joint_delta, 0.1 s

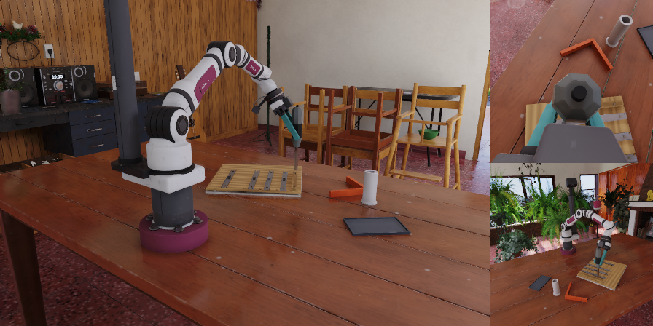R joints -12 54 57 -58 81 72, 565 -10 166, 19 -51 -84, -94 -35 0, 34. Camera -596 -710 457, 75 60 -28, 63 -78 -1

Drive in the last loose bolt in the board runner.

R500497503500498500486
